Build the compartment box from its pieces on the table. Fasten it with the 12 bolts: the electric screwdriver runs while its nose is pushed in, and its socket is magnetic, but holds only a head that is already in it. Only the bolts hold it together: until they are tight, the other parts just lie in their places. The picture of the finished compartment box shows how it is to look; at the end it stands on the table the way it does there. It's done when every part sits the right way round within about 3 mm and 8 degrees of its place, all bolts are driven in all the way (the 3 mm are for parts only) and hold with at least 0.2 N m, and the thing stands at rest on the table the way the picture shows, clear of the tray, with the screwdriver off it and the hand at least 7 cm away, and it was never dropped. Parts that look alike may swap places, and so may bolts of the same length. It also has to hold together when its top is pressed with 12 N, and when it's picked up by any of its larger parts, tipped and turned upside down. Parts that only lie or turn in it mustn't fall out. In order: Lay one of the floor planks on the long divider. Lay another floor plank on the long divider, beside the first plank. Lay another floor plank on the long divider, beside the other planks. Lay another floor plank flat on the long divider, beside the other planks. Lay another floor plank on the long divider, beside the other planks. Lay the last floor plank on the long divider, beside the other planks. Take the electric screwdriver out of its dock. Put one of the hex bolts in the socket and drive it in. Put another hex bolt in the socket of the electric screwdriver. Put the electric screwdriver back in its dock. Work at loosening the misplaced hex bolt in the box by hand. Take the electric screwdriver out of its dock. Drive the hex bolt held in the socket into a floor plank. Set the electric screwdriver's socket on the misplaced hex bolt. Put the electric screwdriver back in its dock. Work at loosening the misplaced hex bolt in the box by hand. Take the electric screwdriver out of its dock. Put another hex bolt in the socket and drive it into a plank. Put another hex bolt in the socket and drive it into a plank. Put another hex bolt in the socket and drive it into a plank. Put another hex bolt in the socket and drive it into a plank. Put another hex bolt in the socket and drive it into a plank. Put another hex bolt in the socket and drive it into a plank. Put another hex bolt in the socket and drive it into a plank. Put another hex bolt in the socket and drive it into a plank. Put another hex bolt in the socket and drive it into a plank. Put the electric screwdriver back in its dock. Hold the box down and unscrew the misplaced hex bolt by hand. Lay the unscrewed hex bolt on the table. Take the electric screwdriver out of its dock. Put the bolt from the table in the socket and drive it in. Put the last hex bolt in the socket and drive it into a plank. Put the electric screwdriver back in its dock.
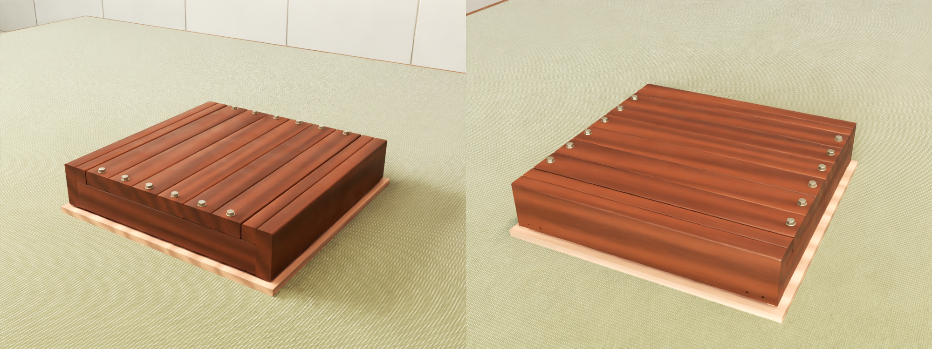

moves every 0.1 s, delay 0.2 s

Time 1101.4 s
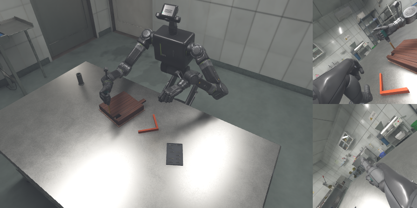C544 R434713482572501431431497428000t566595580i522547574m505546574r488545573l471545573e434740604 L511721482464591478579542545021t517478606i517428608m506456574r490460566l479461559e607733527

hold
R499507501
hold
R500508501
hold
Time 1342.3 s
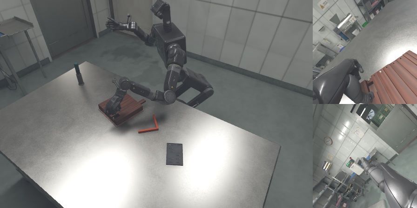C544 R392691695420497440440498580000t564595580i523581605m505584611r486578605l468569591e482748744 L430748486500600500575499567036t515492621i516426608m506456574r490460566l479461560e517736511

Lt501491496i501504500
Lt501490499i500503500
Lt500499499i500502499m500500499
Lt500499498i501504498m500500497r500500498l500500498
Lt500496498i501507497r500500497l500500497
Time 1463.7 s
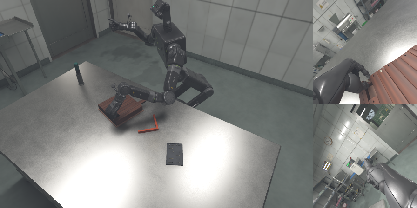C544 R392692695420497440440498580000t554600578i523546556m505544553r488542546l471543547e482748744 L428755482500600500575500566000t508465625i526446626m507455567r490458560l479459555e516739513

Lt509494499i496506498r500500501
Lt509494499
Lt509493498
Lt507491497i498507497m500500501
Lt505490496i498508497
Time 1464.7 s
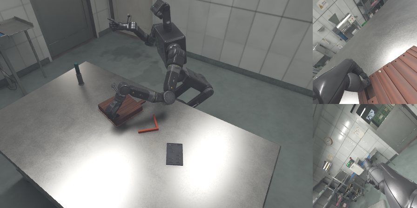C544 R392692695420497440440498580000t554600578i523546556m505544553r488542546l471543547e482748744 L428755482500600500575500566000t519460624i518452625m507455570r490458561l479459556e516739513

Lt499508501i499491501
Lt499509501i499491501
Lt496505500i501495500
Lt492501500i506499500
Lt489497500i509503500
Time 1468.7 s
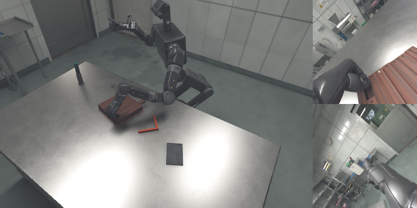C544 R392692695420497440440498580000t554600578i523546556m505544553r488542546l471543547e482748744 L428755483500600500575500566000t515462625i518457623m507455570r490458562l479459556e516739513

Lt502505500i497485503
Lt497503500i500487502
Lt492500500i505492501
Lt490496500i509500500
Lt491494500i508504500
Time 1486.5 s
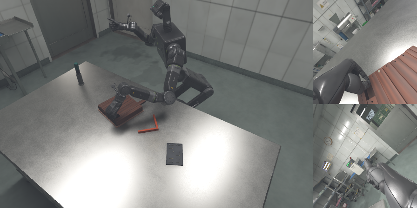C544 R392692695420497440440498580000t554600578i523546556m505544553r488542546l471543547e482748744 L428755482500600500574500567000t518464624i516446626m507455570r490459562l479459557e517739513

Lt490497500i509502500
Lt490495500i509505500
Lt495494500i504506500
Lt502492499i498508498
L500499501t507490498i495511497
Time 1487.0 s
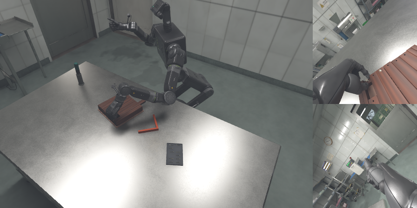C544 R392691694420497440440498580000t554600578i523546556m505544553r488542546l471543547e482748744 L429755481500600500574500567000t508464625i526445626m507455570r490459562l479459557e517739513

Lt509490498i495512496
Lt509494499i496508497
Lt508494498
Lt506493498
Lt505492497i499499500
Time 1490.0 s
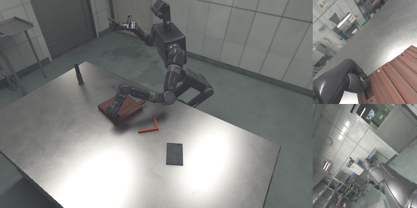C544 R392692695420497440440498580000t554600578i523546556m505544553r488542546l471543547e482748744 L428755482500600500575500567000t514461624i519455623m507455570r490459562l479459557e517739513

Lt504499499i499495501
Lt505505500i498487502
Lt505506501i498486503
Lt503504500
Lt500502500
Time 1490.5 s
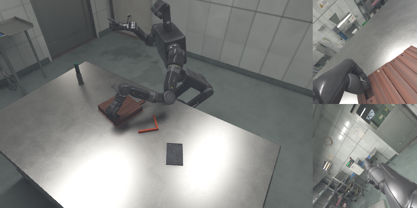C544 R392692695420497440440498580000t554600578i523546556m505544553r488542546l471543547e482748744 L428755482500600500575500567000t516465624i518454623m507455570r490459562l479459557e517739513

Lt498501500i501497500
hold
Lt500499500i500499500m500500501
Lt499499500i498498500m500501504r500501503l500501501
Lt499499500m499501504l500501503
Lt499500500i499498500m499500502r500501503l500501502
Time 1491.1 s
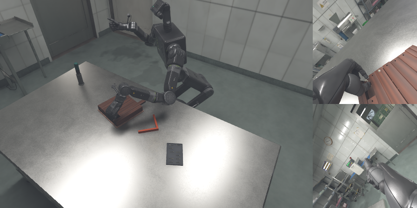C544 R392691694420497440440498580000t554600578i523546556m505544553r488542546l471543547e482748744 L429755481500600500574500567004t516468624i517442626m507455570r490459562l479459557e517739513

Lt500501500i500498500m500500501
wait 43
Lt500499500
L501498499
L502498498
L502498497500499500500
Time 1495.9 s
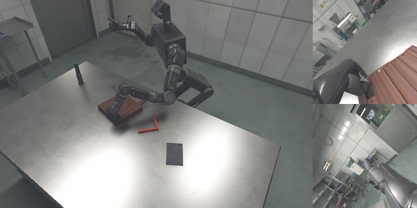C544 R392691695420497440440498580000t554600578i523546556m505544553r488542546l471543547e482748744 L429755481500600500574500567005t515467624i516439626m506456574r490460566l479461559e517739513

L501499497
L501498498
hold
L501499500
hold
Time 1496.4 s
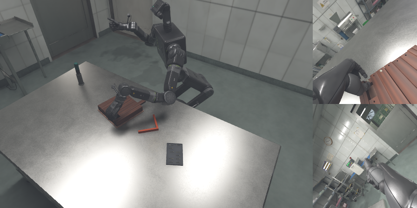C544 R392692694420497440440498580000t554600578i523546556m505544553r488542546l471543547e482748744 L429755480500600500574500567005t515467624i516439626m506456574r490460566l479461559e517739513

hold
hold
hold
hold
hold
hold
hold
hold
L500499501
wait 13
Lt500495500i500505500
hold
Lt500495500i501506500
Lt500501500i501506500
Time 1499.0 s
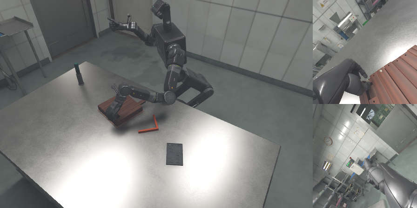C544 R392691695420497440440498580000t554600578i523546556m505544553r488542546l471543547e482748744 L429755480500600500574500567003t515466624i516440626m506456574r490460566l479461559e517739513

Li501506500
Lt501495498i501504498
L500499500t501489497i501508496m500500497r500499498l500500498
Lt501487497i501509496r500500497
Lt501488497m500500497r500500497l500500497
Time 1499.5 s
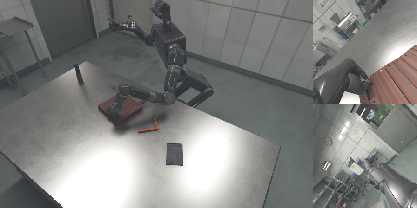C544 R392692694420497440440498580000t554600578i523546556m505544553r488542546l471543547e482748744 L429755480500600500574500567000t515465625i517446626m506456574r490460566l479461559e517739513

Lm500500497r500500497
Lm500500497r500500497l501500498
Lm500500497r500500497l500499498
Lm500500497r500499497l500499498
Lm500500497r500499497l500500498
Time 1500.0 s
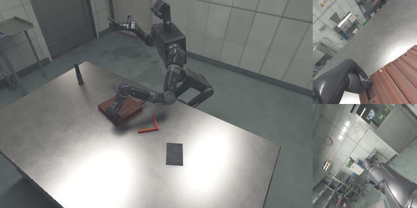C544 R392691694420497440440498580000t554600578i523546556m505544553r488542546l471543547e482748744 L429755480500600500574500567000t514463625i516446626m507456569r490460561l479461556e517739513

Lm500500497l500499498
Lm500500497r500499498l500499498
Lt503489496m500499498
Lr500499499l500499499
Lm500499499r500499499
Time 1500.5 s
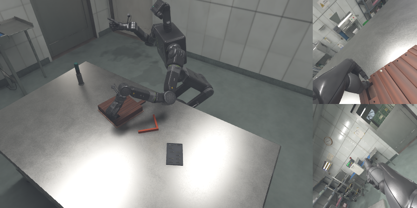C544 R392691694420497440440498580000t554600578i523546556m505544553r488542546l471543547e482748744 L429755480500600500574500567000t513463625i516446625m507456564r490459557l479459552e517739513

hold
hold
Lt504490497
hold
hold
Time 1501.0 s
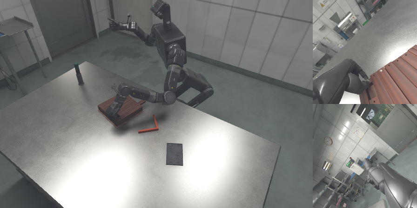C544 R392691694420497440440498580000t554600578i523546556m505544553r488542546l471543547e482748744 L429755480500600500574500567000t514463624i516446625m507455563r490457556l479458551e517739513

hold
Lt503489497
Lt501491497m500500501r500500501
Lt500501499i501499499m500500502l500500501
Lt499504500i501495500m500500503r500501502l500501502
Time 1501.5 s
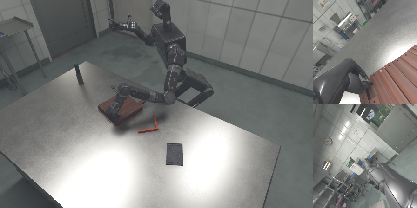C544 R392691694420497440440498580000t554600578i523546556m505544553r488542546l471543547e482748744 L429755480500600500574500567000t515463624i516446625m507455563r490457556l479458551e517739513

Lt497503500i503496500r500501502
Lt493500500i505499500m500500502r500501502l501501502
Lt491497500i507503500r500500502
Lt493495500i507505500m500500502r500500502l500500502
Lt498494500i502506500
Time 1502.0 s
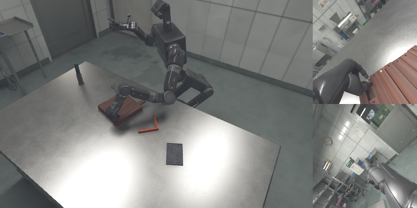C544 R392691695420497440440498580000t554600578i523546556m505544553r488542546l471543547e482748744 L429755480500600500574500567003t511467624i520443625m507455566r490459559l479459553e517739513

Lt503491499i497508498r500500501l500500501
Lt506489498i494512497
Lt509493499i496507498m500500501r500500501
hold
Lt508493498i498506497l500500501
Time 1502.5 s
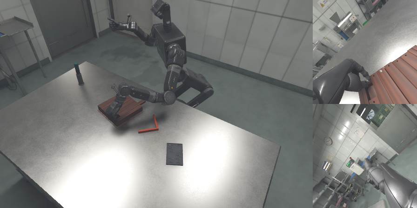C544 R392691695420497440440498580000t554600578i523546556m505544553r488542546l471543547e482748744 L429755480500600500574500568000t509461625i523449625m507455568r490458561l479459555e517739513

hold
Lt507490496i498506497
Lt507489496i498507497
Lt508488496
hold
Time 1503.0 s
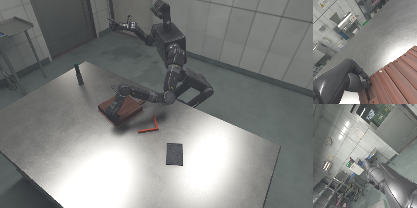C544 R392692695420497440440498580000t554600578i523546556m505544553r488542546l471543547e482748744 L428755480500600500574500567000t511464625i520450625m507455569r490458562l479459556e517739513

hold
Lt501501500i498490503
Lt501504500i498487503m500500501
Lt501505500i498485503
Lt499503499i499486502
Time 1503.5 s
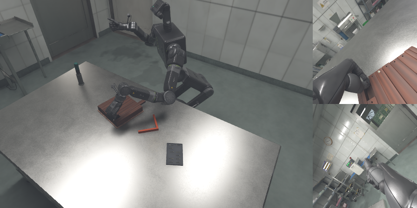C544 R392692695420497440440498580000t554600578i523546556m505544553r488542546l471543547e482748744 L428755481500600500574500567000t514463625i518456623m507455569r490459562l479459556e517739513

Lt495501500i503488502
Lt491497500i506493501
Lt492495500i508501500
Lt496494500i504504500
Lt502493499i499507499
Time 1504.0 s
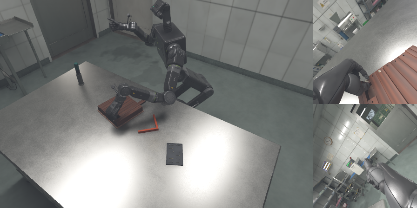C544 R392692694420497440440498580000t554600578i523546556m505544553r488542546l471543547e482748744 L429755480500600500574500567003t511467624i519444625m507455570r490459562l479459556e517739513

Lt506490498i496510497
Lt508490498i496511497
Lt509494499i497505498
hold
Lt507493498
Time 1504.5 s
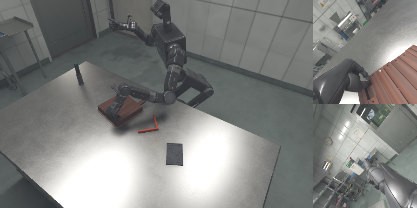C544 R392691694420497440440498580000t554600578i523546556m505544553r488542546l471543547e482748744 L429755480500600500574500568000t509461625i522452625m507455570r490459562l479459556e517739513

Lt504492497i499500500
Lt504492497i499501499
Lt504491496i498502499
hold
hold
Lt505490497
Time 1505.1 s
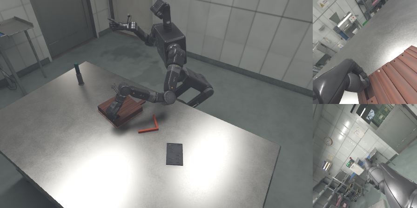C544 R392692695420497440440498580000t554600578i523546556m505544553r488542546l471543547e482748744 L429755481500600500574500567000t514461624i519455623m507455570r490459562l479459556e517739513

Lt502493498i500499500
Lt502500499i499492502
Lt501506500i498486503
hold
hold
Li500496501
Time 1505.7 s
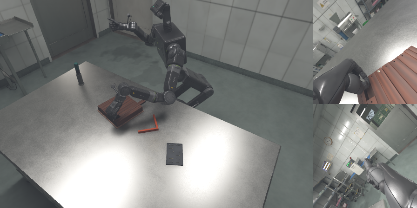C544 R392692695420497440440498580000t554600578i523546556m505544553r488542546l471543547e482748744 L428755481500600500574500567000t514463624i518453622m507455570r490459562l479459556e517739513

hold
hold
Li499499500m500501502r500500501
Lt500499500i499498500m500501504r500501504l500502503
Lm500500502
Lt500501500i499497500m500500502
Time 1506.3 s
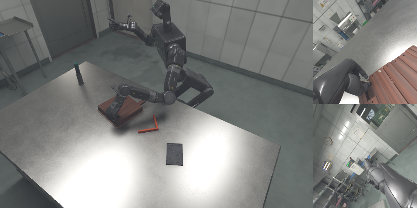C544 R392692694420497440440498580000t554600578i523546556m505544553r488542546l471543547e482748744 L429755480500600500574500567004t515467624i516442626m507455570r490459562l479459556e517739513

Lt500501500m500501501l500500501
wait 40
Li500501500
L501499499
L502500499500499500500
L502500498
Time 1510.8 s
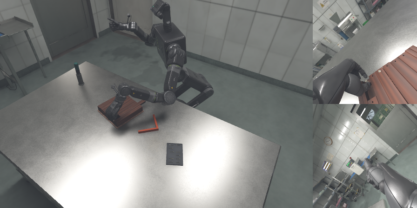C544 R392691695420497440440498580000t554600578i523546556m505544553r488542546l471543547e482748744 L429755480500600500574500567005t515468624i515439626m507456574r490460566l479461560e517739513

L502500498500499500500
L501499499500499500500
L501499500
hold
hold
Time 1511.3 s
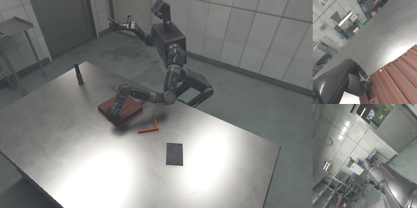C544 R392691694420497440440498580000t554600578i523546556m505544553r488542546l471543547e482748744 L429755479500600500573500569005t515468624i515440626m507456574r490460566l479461560e517739513

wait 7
Lt500496500i500505500
hold
Lt500496500i501506500
Lt500496500i501506499
Lt500498500i500503499
Lt501494498i501506497m500500499r500500499l500500499
Lt502491496i502509496m500500497r500500497l501500497
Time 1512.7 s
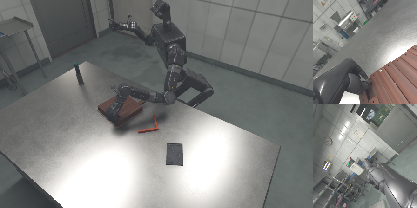C544 R392691695420497440440498580000t554600578i523546556m505544553r488542546l471543547e482748744 L429755479500600500573500569000t515464624i516445626m507456574r490460566l479461560e517739513

hold
Lt501491497i501509497m500500497r500500497l501500497
Lm500500497r500500497
Lm500500497l500500498
Lm500500497r500500497l500500498
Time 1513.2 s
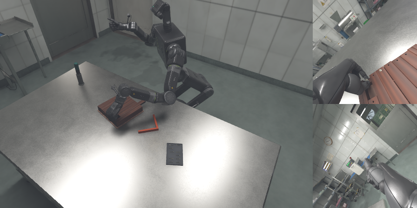C544 R392691694420497440440498580000t554600578i523546556m505544553r488542546l471543547e482748744 L429756479501600500573499569000t515463623i517447625m507456571r490460562l480461556e517739513

Lm500500497l500500498
Lm500500497r500499497l500499498
Lm500500497l500499498
Lt502491497
Lm500499498r499499499l500499499
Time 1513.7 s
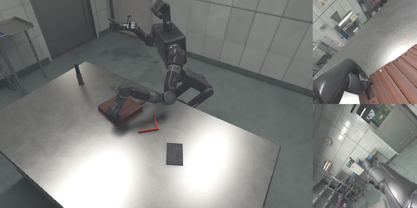C544 R392691694420497440440498580000t554600578i523546556m505544553r488542546l471543547e482748744 L429756479500600500573500569000t514463624i516447625m507456566r491459558l479461553e517739513

Lt503491497
Lr499499499
Lr500499499l500499499
hold
Lt502492498
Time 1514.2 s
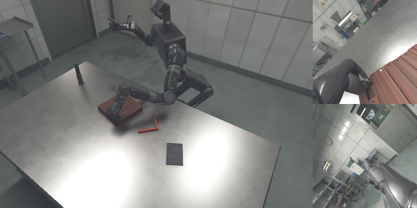C544 R392691694420497440440498580000t554600578i523546556m505544553r488542546l471543547e482748744 L429756479500600500573500569000t515463624i516447625m507455563r490458557l479459551e517739513

hold
hold
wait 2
Lt501492497i501507497m500500501r500500501l500500501
Lt500502500i501498500m500500502r500501502
Lt499505500i501495500m500500503l500501502
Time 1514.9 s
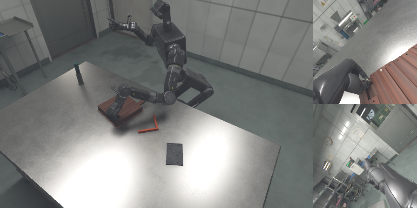C544 R392691694420497440440498580000t554600578i523546556m505544553r488542546l471543547e482748744 L429756479500600500573500569000t515462624i516447625m507455563r490457556l478458551e517739513

Lt497504500i503497500r500500502
Lt494500500i506500500m500500502r500500502l501501502
Lt492496500i507503500m500500502r500500502
Lt494495500i506504500
Lt499494499i501506499r500500501l500500501
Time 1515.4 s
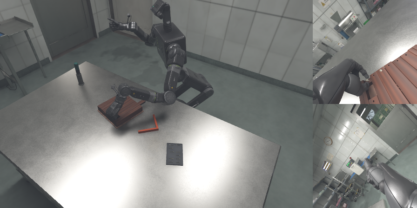C544 R392691695420497440440498580000t554600578i523546556m505544553r488542546l471543547e482748744 L429755479500600500573500569001t510466624i522443625m507455567r490458559l479459553e517739513

Lt504491499i497508498m500500501r500500501
Lt507489498i495511497l500500501
Lt508494499i496508498r500500501
Li497507498m500500501
Lt507494498
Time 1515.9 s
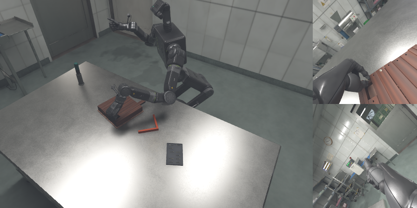C544 R392692695420497440440498580000t554600578i523546556m505544553r488542546l471543547e482748744 L429755479500600500573500569000t510459624i523448625m507455568r490458561l479460555e517739513

Li498509496
Lt506492497
Lt506491496i498510495
Lt506490496
Li499510496
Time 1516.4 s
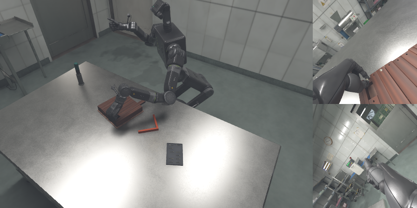C544 R392692694420497440440498580000t554600578i523546556m505544553r488542546l471543547e482748744 L430756479501600500573500569000t513460624i519447626m507455569r490458561l479460555e517739513

Lr500500501
Lt501506502i500497501l500500501
Lt501509502i499494501m500500501
Lt501510501i499493500
Lt498506500i500495500
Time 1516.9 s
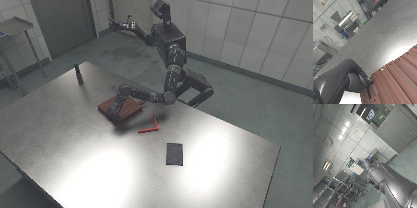C544 R392691694420497440440498580000t554600578i523546556m505544553r488542546l471543547e482748744 L430755479500600500573500569000t516459623i517448625m507455569r490458562l479460556e517739513

Lt494502500i504498500
Lt491498500i508502500
Lt491495500i508505500
Lt495494500i504506500
Lt500492499i498507499
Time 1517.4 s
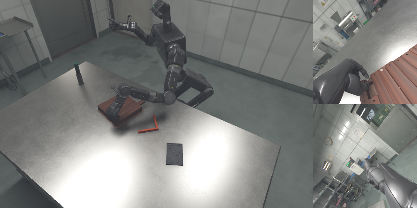C544 R392692695420497440440498580000t554600578i523546556m505544553r488542546l471543547e482748744 L429755479500600500573500569001t510465624i523444625m507455570r490458562l479459556e517739513

Lt505489498i495510497
Lt507490497i496511496
Lt507495498i497508497
Lt507496499
Lt506495498
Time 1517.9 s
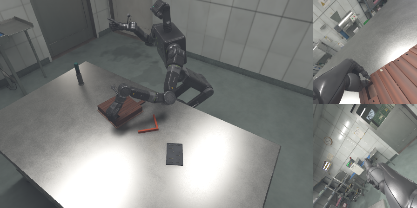C544 R392692694420497440440498580000t554600578i523546556m505544553r488542546l471543547e482748744 L429756479500600500573500569000t512457624i522447626m507455570r490458562l479459556e517739513

Li498509496
Lt505494497i498510496
hold
Lt503495498
Lt503495498
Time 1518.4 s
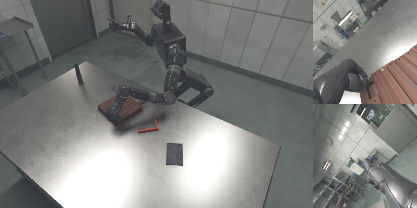C544 R392691694420497440440498580000t554600578i523546556m505544553r488542546l471543547e482748744 L430756478501600500572500569000t516456623i518450625m507455570r490458562l479459556e517739513

Li501508497
Lt500499499i501505497
Lt500506501i500498499
Lt500511502i499493501
Li499493501
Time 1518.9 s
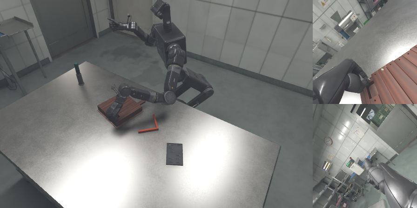C544 R392691694420497440440498580000t554600578i523546556m505544553r488542546l471543547e482748744 L430755479500600500573500569000t516455622i517449624m507455570r490458562l479459556e517739513

Lt500506501
Lt499502500
Li501500500
Lt501500500i500501500
Lt500500501i500499500m500500502r500501501l500500501
Lt499499501i499498500m499501504r500501504l500501503
hold
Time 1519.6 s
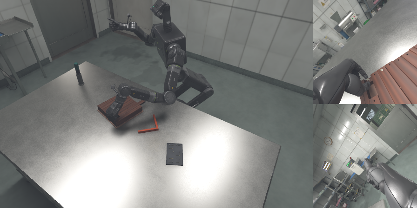C544 R392692695420497440440498580000t554600578i523546556m505544553r488542546l471543547e482748744 L429755479500600500573500569003t516466624i516442625m507455570r490458562l479459556e517739513

Lt499501500i499497500l500501502
Lt500502500
hold
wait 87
L501496500
L501492500t500502500i500498501
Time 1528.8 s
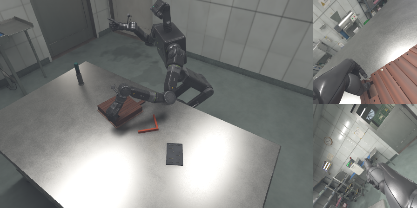C544 R392691695420497440440498580000t554600578i523546556m505544553r488542546l471543547e482748744 L429755479500600500573500569005t515468625i516439625m506456574r490459566l478461559e517739513

L501487502t500505500i499495500
L502484506500501500500
L503484509
L503487509500501500500i500498500
L502492506500501500500
